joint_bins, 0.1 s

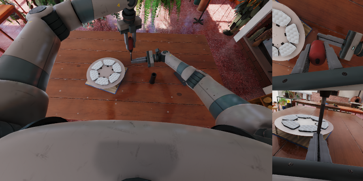R joints 50 15 -64 46 -40 66 -105, 673 57 95, -9 98 -16, 100 9 0, 3. L joints 84 19 -83 83 -97 95 -87, 671 66 242, 0 1 -100, 49 -87 -1, 36. Torso joints 765. Base. Camera 119 3 708, 43 2 -90, 5 -100 0

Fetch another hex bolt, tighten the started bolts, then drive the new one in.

128 128 128 128 128 128 128 34 128 128 128 128 128 128 128 0 128 128 128 128
